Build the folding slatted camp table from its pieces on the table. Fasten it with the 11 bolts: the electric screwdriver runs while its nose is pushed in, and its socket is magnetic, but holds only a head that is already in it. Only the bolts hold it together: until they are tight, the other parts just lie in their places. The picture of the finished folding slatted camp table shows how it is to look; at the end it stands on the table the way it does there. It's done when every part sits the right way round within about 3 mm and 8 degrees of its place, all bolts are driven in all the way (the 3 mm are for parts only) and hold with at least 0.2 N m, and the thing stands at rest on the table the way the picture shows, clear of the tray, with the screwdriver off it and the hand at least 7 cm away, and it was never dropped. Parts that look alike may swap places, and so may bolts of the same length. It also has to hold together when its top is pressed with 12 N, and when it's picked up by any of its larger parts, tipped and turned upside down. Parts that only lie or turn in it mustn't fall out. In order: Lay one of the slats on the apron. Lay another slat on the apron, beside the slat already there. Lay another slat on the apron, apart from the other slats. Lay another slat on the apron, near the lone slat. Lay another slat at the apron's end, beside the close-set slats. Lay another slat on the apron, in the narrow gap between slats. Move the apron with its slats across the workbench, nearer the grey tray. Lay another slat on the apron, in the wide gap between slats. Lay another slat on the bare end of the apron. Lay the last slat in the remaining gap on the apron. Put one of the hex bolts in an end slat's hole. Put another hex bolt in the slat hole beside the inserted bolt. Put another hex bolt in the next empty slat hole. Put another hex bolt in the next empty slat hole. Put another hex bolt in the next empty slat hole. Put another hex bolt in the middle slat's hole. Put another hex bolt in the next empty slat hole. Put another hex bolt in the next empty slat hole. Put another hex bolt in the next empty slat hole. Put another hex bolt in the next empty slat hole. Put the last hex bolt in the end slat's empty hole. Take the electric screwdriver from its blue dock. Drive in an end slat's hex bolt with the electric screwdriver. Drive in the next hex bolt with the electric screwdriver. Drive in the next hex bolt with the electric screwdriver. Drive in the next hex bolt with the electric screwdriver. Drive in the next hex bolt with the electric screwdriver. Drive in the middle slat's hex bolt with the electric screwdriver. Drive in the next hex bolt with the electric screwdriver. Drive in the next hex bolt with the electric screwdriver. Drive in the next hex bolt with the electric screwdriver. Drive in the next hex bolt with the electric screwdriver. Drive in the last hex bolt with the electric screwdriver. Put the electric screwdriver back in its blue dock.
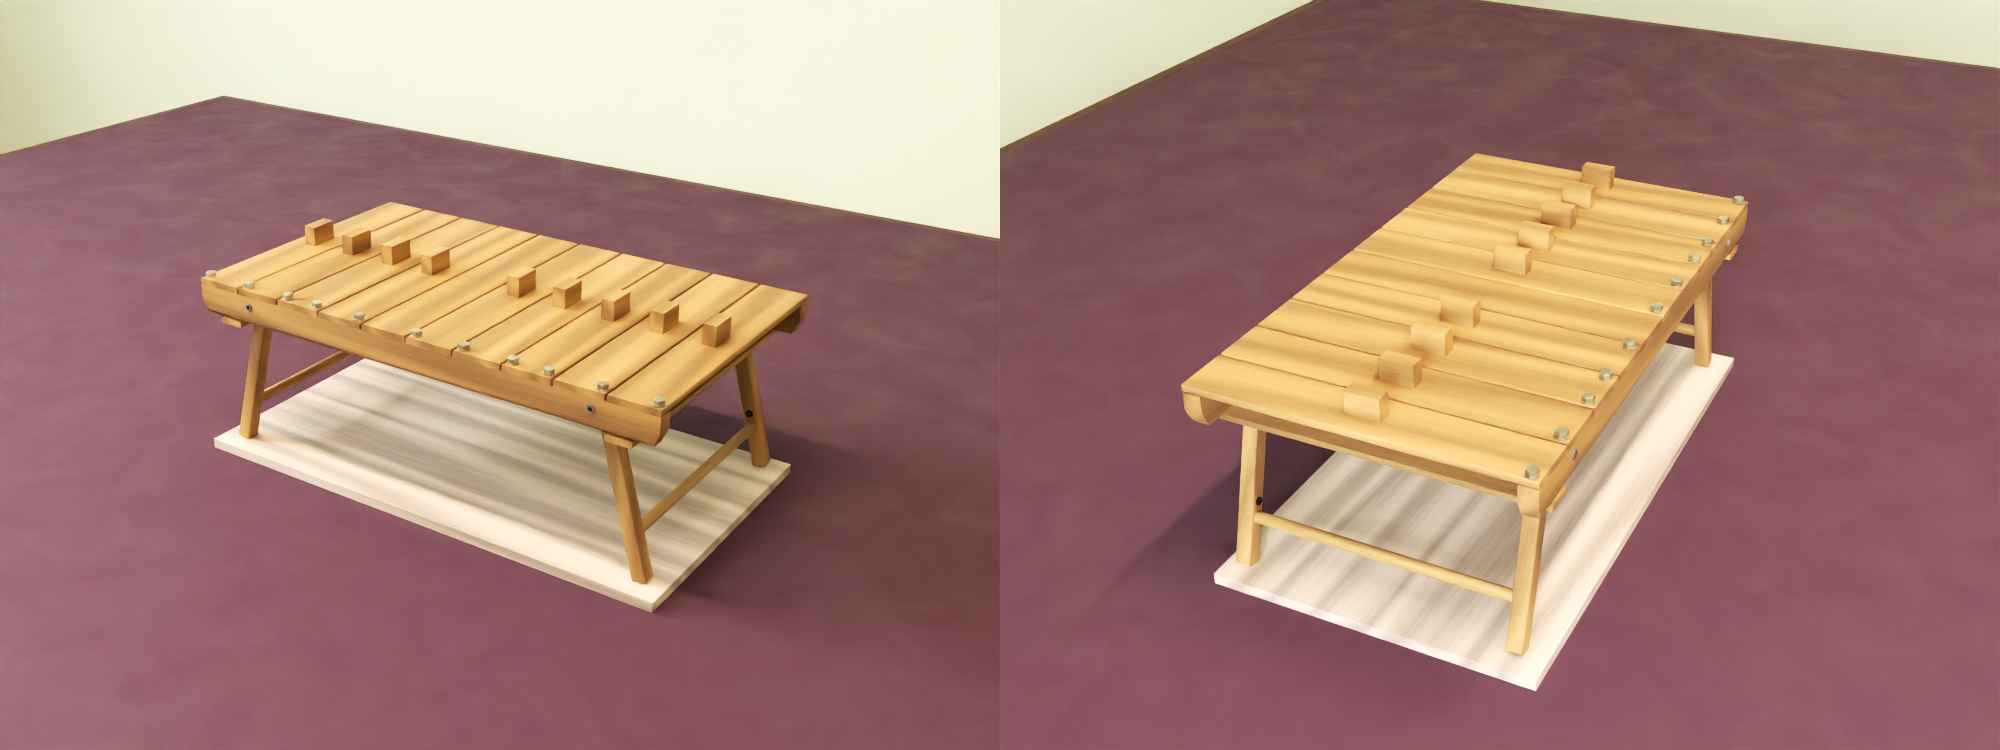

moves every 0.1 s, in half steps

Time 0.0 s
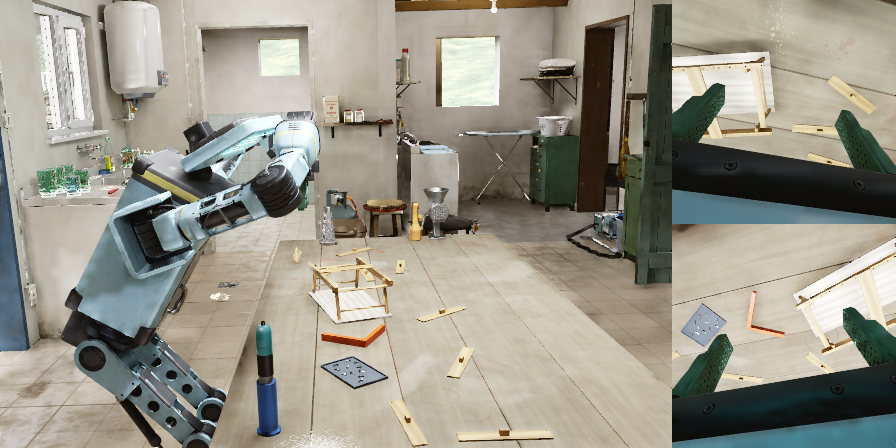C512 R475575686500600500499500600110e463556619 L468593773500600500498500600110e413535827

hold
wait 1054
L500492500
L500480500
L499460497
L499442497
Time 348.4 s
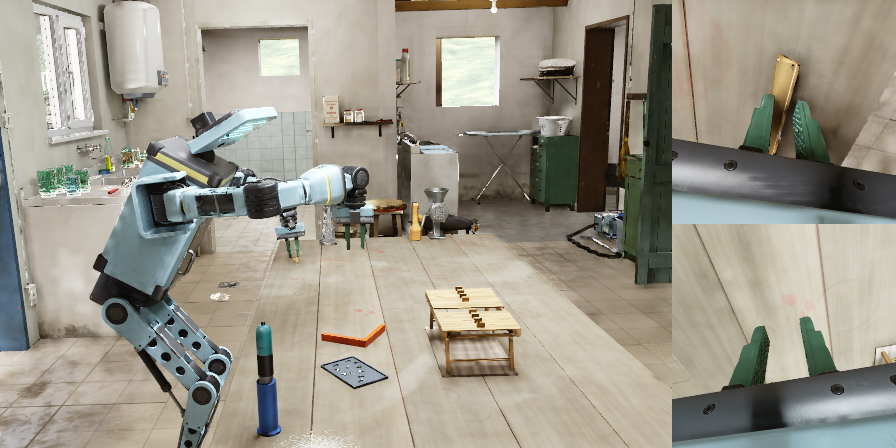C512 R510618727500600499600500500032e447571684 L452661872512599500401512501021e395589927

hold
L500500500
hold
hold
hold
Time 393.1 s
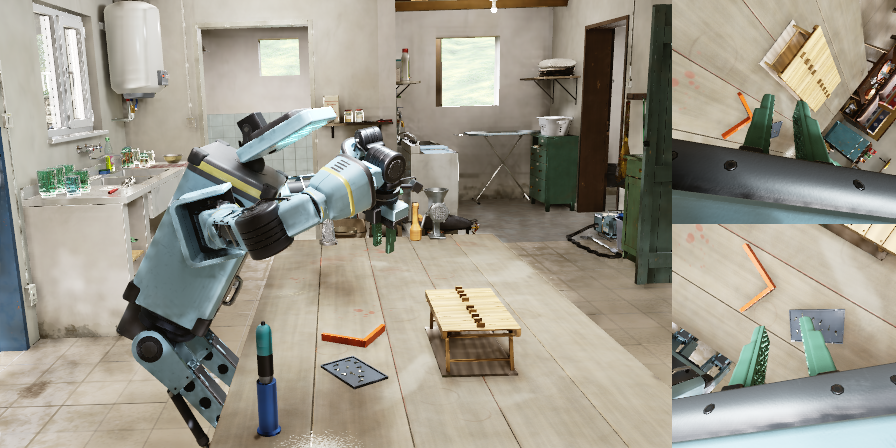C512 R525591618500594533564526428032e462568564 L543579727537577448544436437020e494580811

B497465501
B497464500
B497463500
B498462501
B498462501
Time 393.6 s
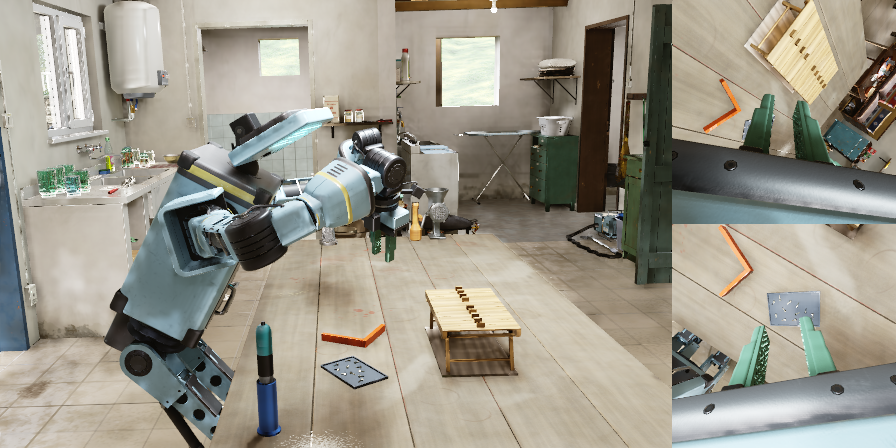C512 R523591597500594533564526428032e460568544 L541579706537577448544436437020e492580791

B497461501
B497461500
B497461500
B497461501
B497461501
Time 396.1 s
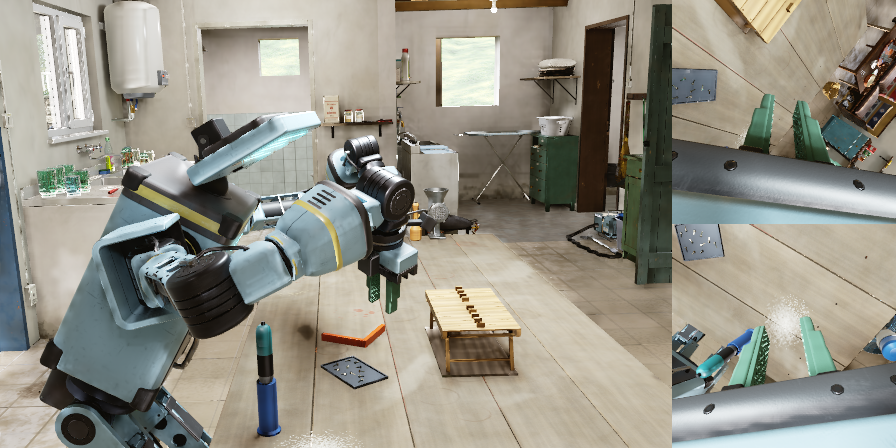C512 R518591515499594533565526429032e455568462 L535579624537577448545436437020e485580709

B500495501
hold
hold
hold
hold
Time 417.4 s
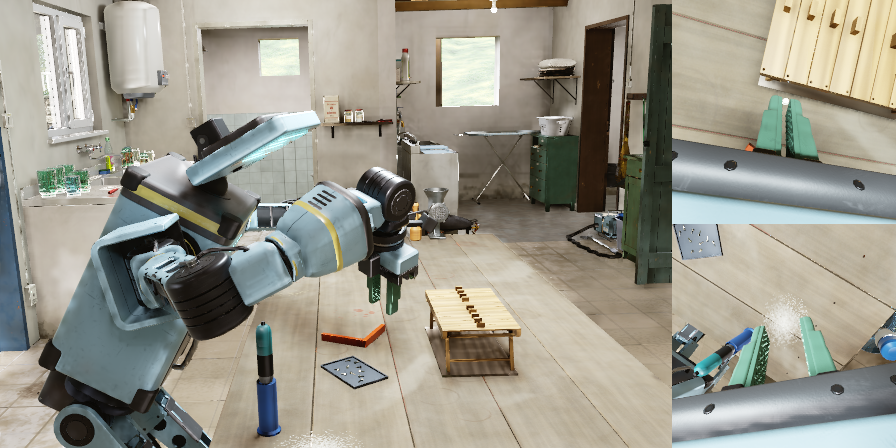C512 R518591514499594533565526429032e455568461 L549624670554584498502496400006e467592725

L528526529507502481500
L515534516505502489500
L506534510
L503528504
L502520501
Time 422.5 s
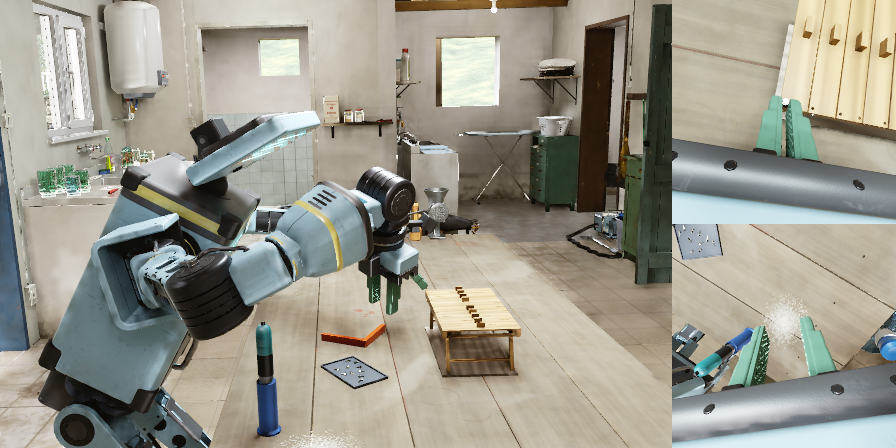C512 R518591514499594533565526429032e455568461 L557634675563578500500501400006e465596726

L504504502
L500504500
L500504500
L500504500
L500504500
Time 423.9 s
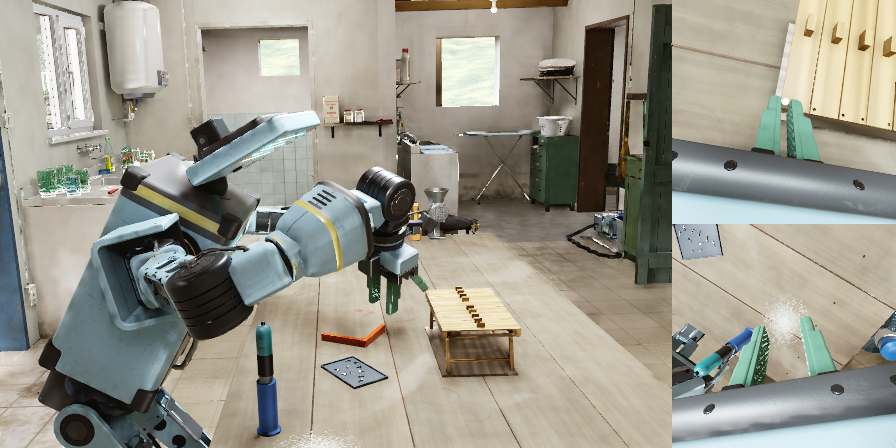C512 R518591514499594533565526429032e455568461 L557635675563578500500501400016e465597726

hold
hold
hold
hold
hold
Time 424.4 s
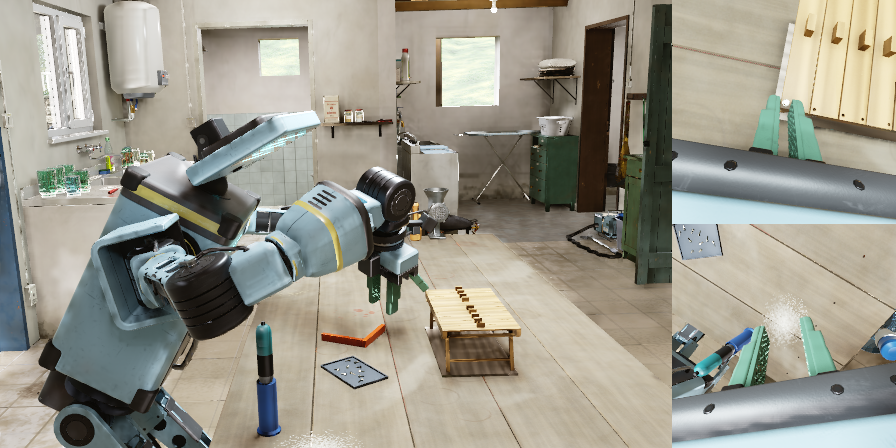C512 R518591514499594533565526429032e455568461 L557635675563578500500501400010e465597726

hold
hold
hold
hold
hold
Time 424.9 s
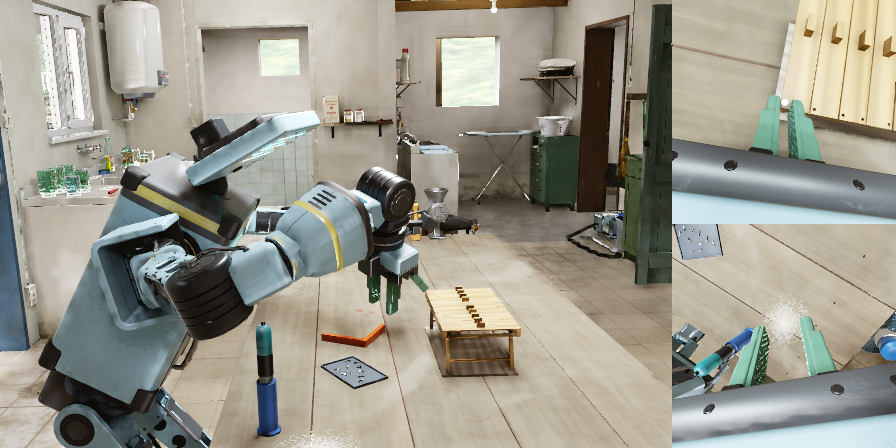C512 R518591514499594533565526429032e455568461 L557635675563578500500501400010e465597726

hold
hold
hold
hold
hold
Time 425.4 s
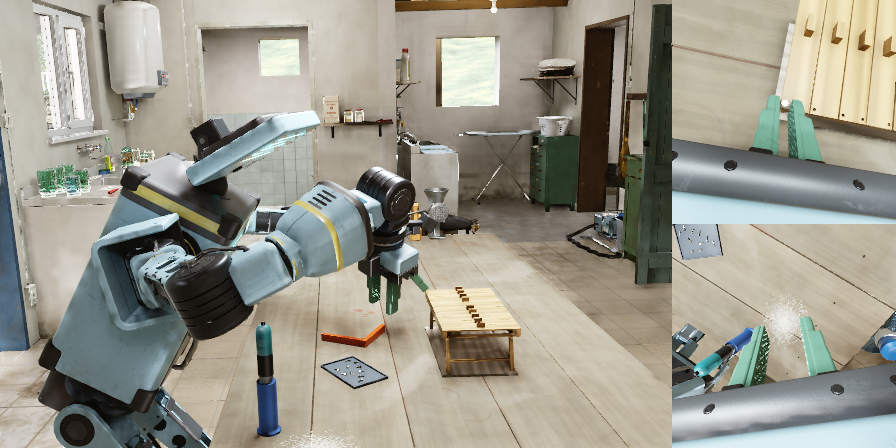C512 R518591514499594533565526429032e455568461 L557635675563578500500501400010e465597726

hold
hold
hold
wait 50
L500496500
L500484500
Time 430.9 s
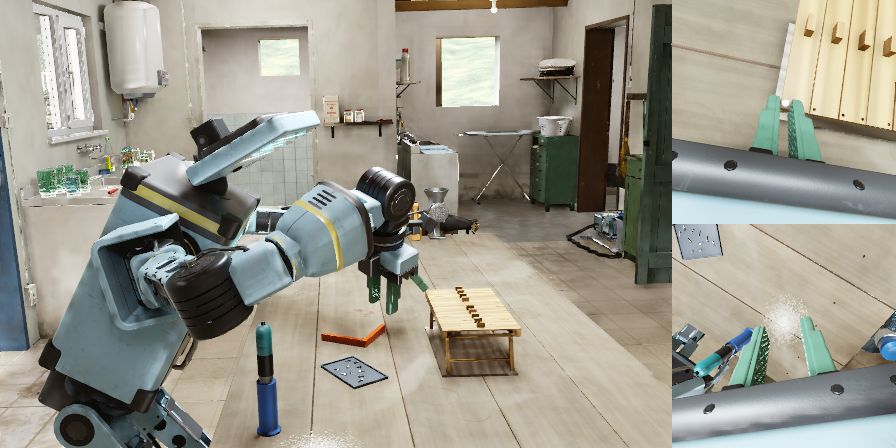C512 R518591514499594533565526429032e455568461 L557635675563578500500501400010e465597726

L498464499499500502500
L493446497500500504500e508472502
L479444483500500513500
L451470454501500534500
L430496429503502550500
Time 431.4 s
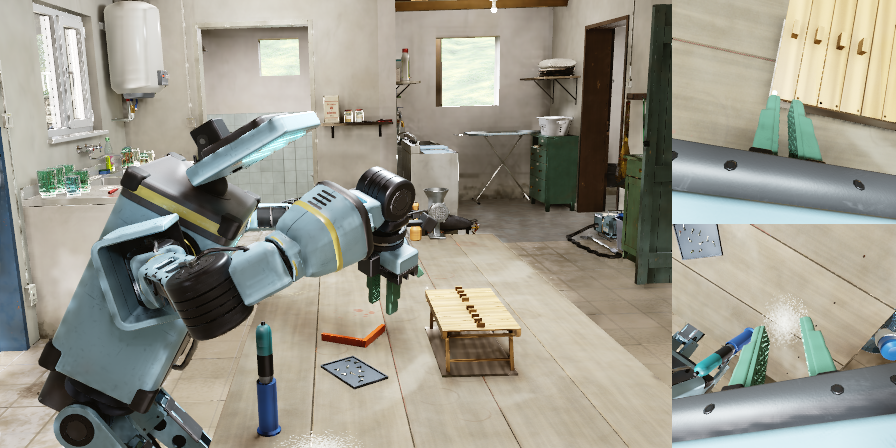C512 R518591514499594533565526429032e455568461 L553624673556583500500501400010e469591724

L423506421504502557500
L420508422504502560500
L418510421502502561500e556484438
L420516422501504558500e550472442
L423528425502504556500e544468446
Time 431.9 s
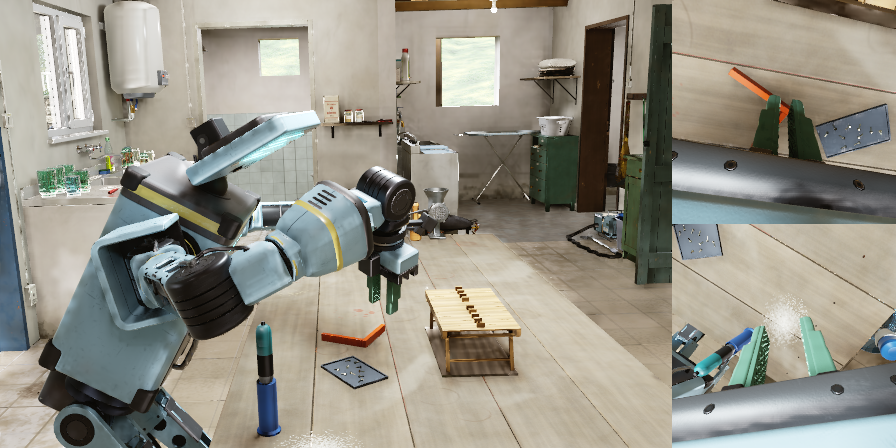C512 R518591514499594533565526429032e455568461 L531626652506600502496503400010e484586708

L427542429501502554500e537474447
L435554437501500549500e532492447
L439564442501502545500
L442568445500502542500
L444564446501502540500
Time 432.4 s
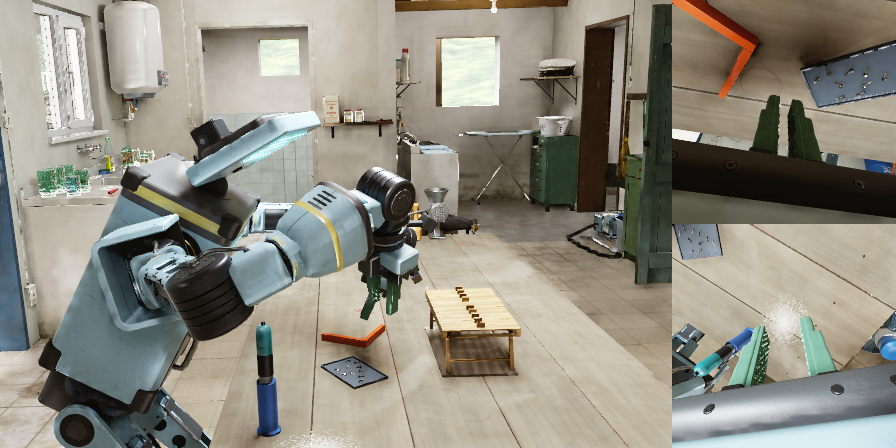C512 R518591514499594533565526429032e455568461 L511641632457590505492502400010e492589694

L449556449500500538500e515536445
L459544456499500530500e514518453
L474528472499500520500
L483518485499500511500
hold
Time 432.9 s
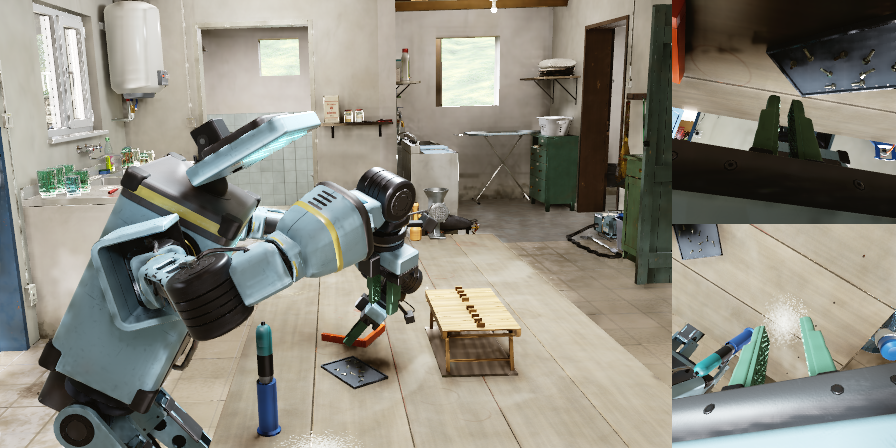C512 R518591514499594533565526429032e455568461 L501652623436577505492500400010e495596683

hold
L500500500500500500500
hold
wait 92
L500504500
L501514498500502500500
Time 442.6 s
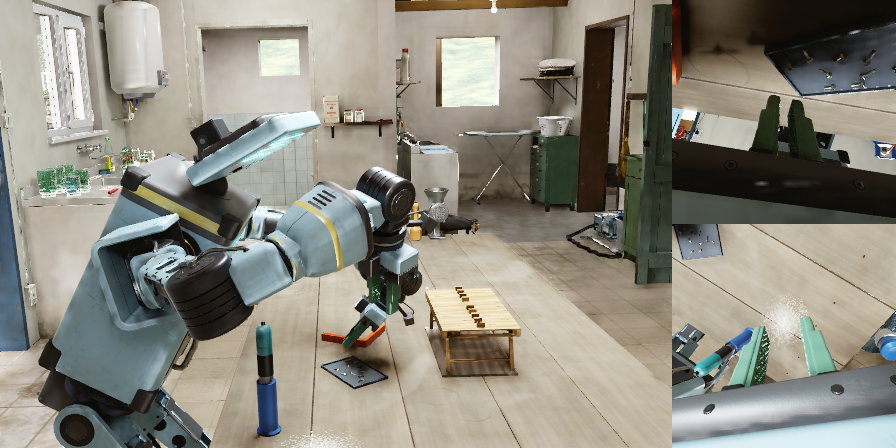C512 R518591514499594533565526429032e455568461 L501653623436577505492500400010e495596683

L501526498
L500534500500502500500
L502536501500504500500
L502526501
L500518500
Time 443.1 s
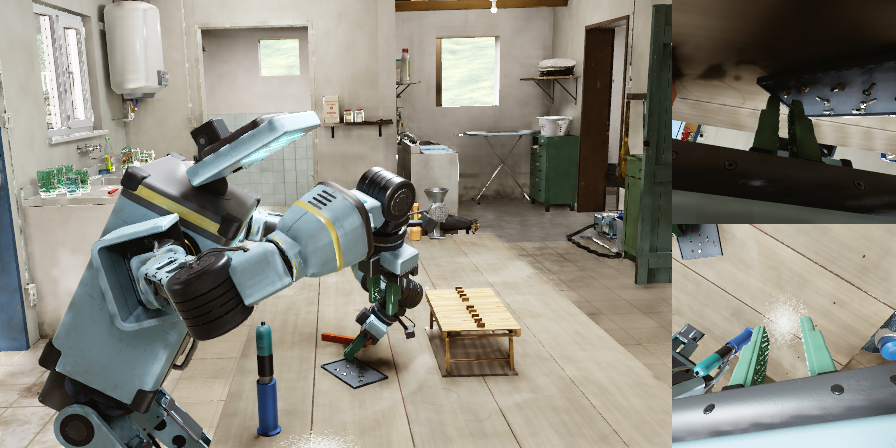C512 R518591514499594533565526429032e455568461 L501660622436576507489500401010e494600680

L500514500
L500512500
hold
L500502500500500500490
hold
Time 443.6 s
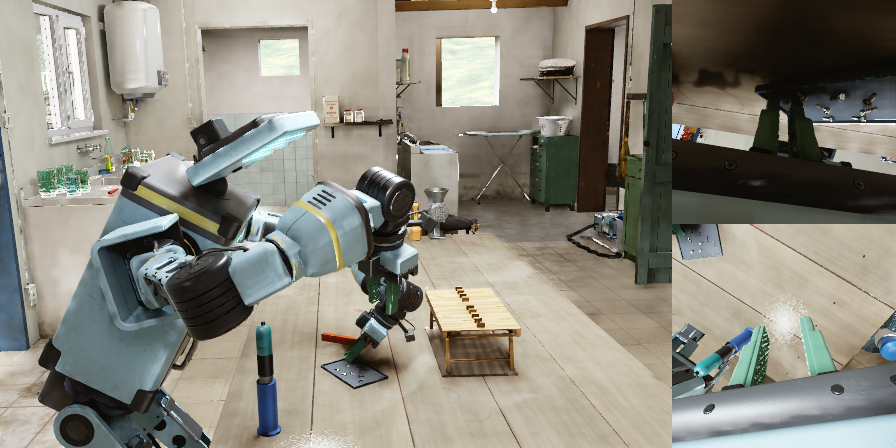C512 R518591514499594533565526429032e455568461 L501662623436576507489500401010e494601680

hold
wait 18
L500498500
L500488500
L504470502500500496500
L513450511501500489500
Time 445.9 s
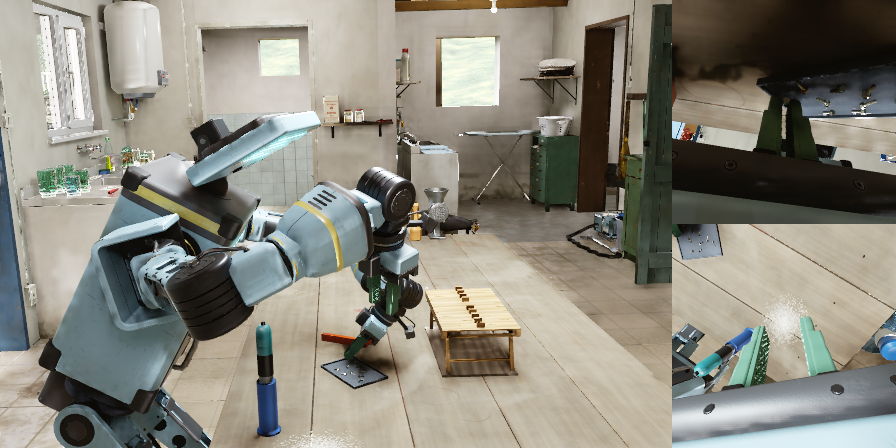C512 R518591514499594533565526429032e455568461 L501659623437577507489500401006e494599681

L524436523500498482500
L541432535500498471500
L552432543500498462500
L557430547499498460500
L554430548499498460500
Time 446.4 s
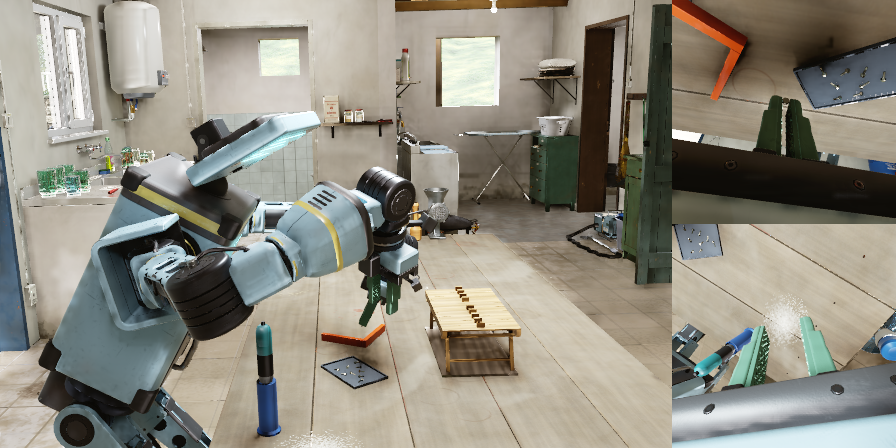C512 R518591514499594533565526429032e455568461 L513641632462592506491502400006e493584693

L555430551499498455500
L558438555498498453500
L569454560498498448500e462462560
L577470566498496444500
L581482568497496441500
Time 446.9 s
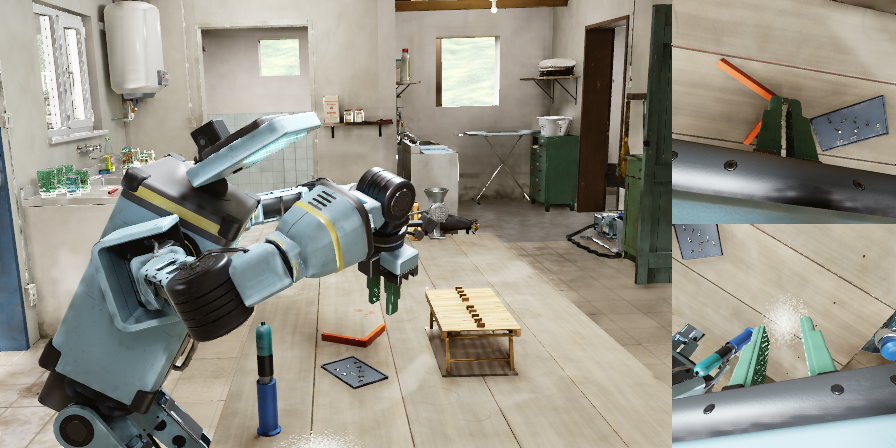C512 R518591514499594533565526429032e456568461 L531626648508600503495504400006e483574710

L580490570496496438500
L577496570496498438500
L567500563497498445500
L550512548498498459500
L533524534498498472500
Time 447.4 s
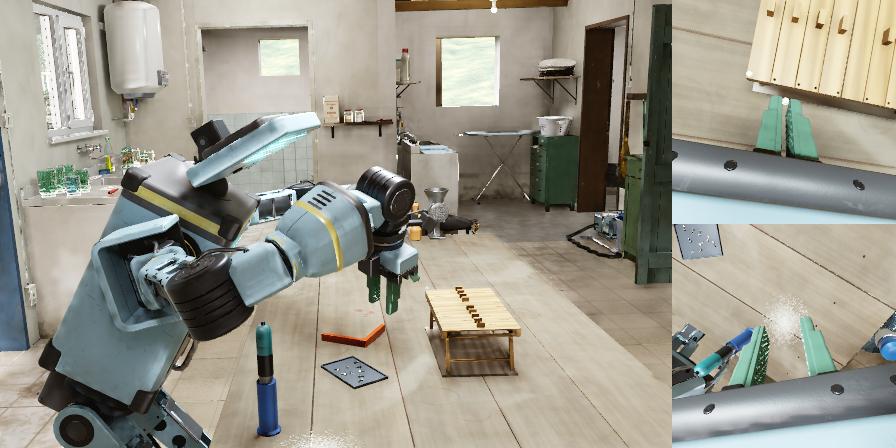C512 R518591514499594533565526429032e456568461 L551626665556583501499502400006e471579724

L518532518499500484500
L512534508499500493500e494510504
L505530503
L502524501
L499516502500500500500
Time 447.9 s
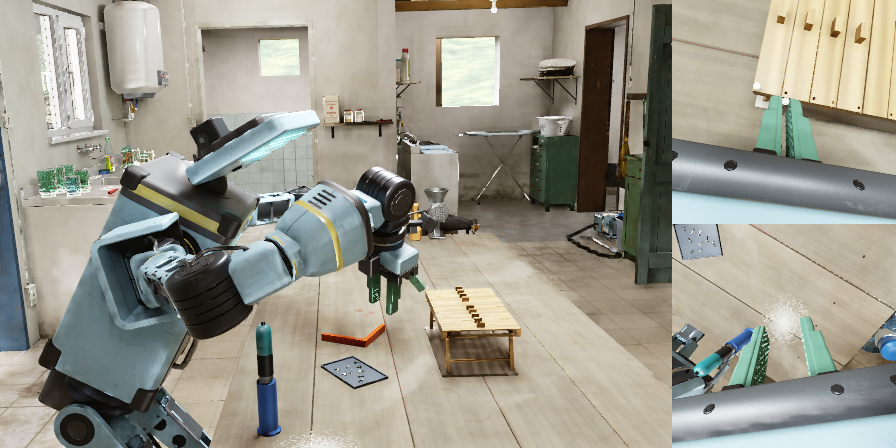C512 R518591514499594533565526429032e455568461 L554634668562579500500501400006e469582725

L500502500
hold
hold
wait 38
L504500500
L512502499
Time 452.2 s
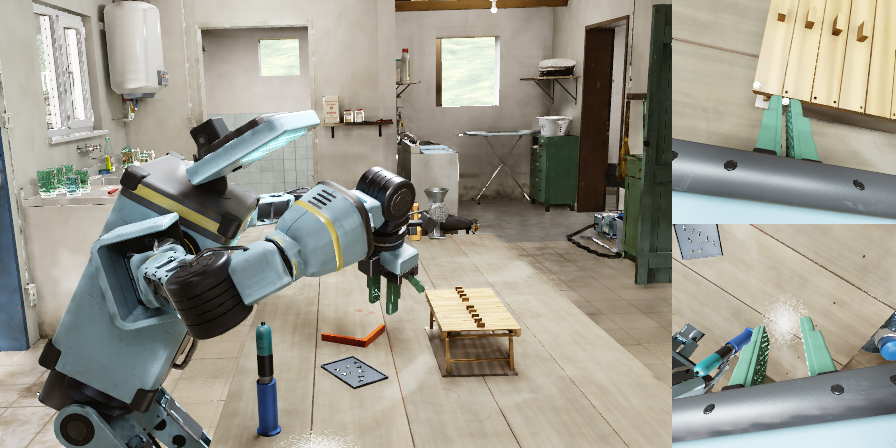C512 R518591514499594533565526429032e455568461 L554634668562578500500501400006e469582725

L516504499498500499500
L515504501
L511502501
L504502500
L500504500
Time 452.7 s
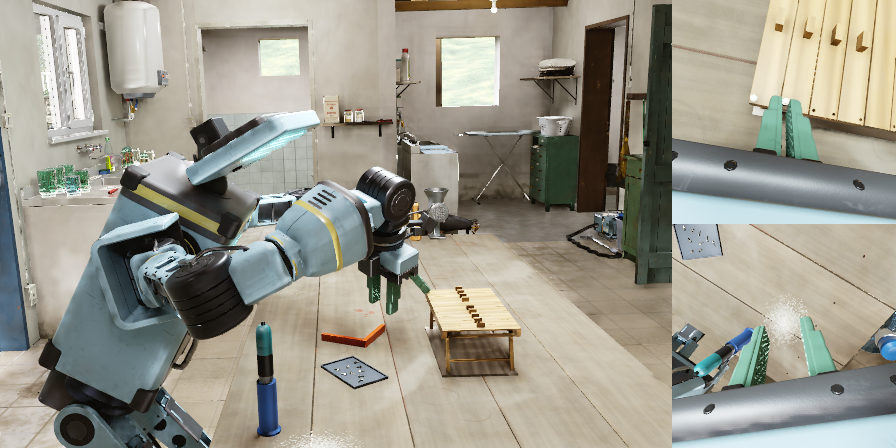C512 R518591514499594533565526429032e455568461 L557635668562578500500500400006e470583724

L498504499
L498504499
hold
L500504500
L500504500
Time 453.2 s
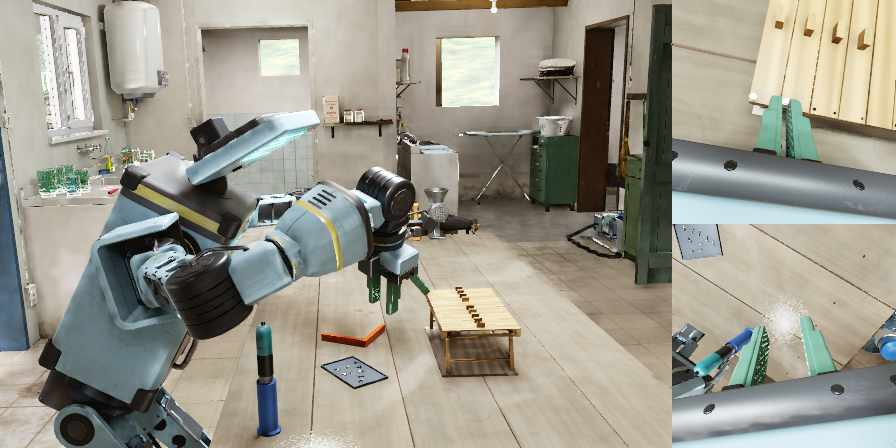C512 R518591514499594533565526429032e455568461 L557635668562578500500500400006e470583724

hold
hold
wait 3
L500500500500500500514
L500500500500500500504
hold
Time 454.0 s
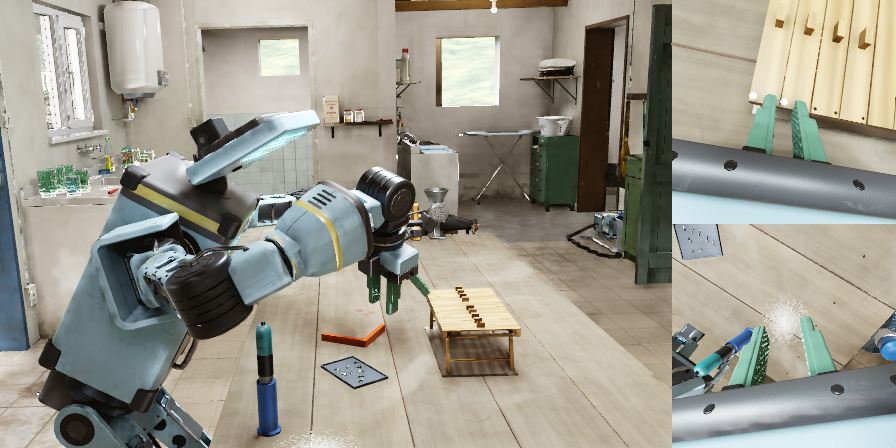C512 R518591514499594533565526429032e455568461 L557636668562578500500500400016e470584724

hold
hold
hold
hold
hold
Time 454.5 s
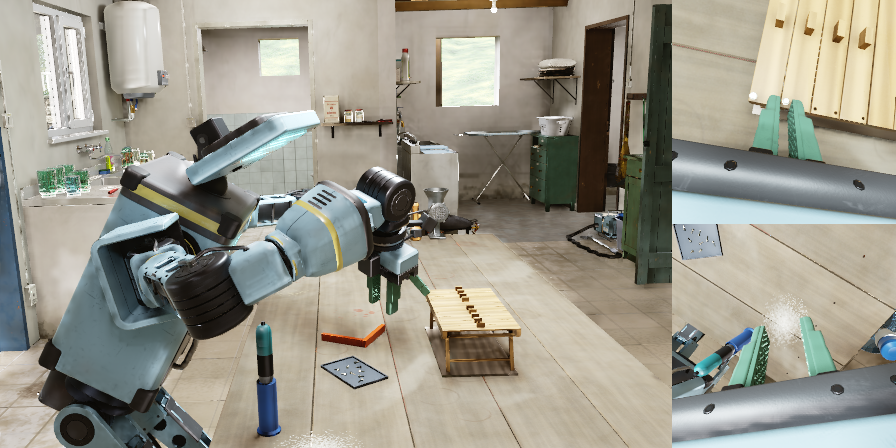C512 R518591514499594533565526429032e455568461 L557636668562578500500500400010e470584724

hold
hold
hold
hold
hold
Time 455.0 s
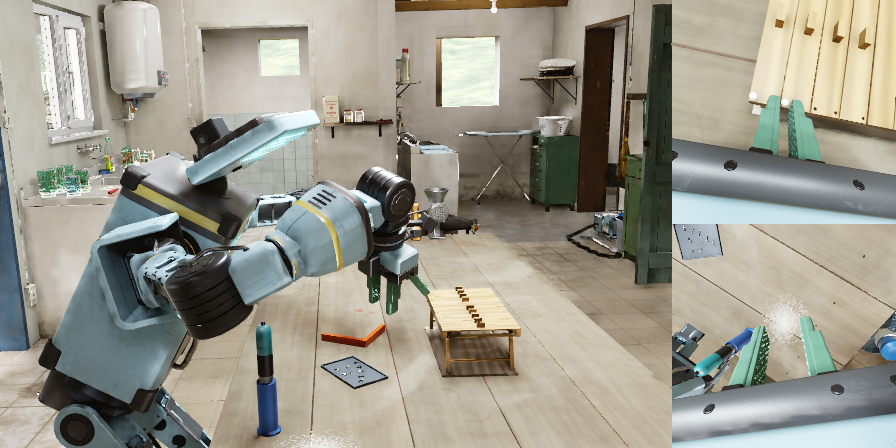C512 R518591514499594533565526429032e455568461 L557636668562578500500500400010e470584724

hold
hold
hold
hold
hold
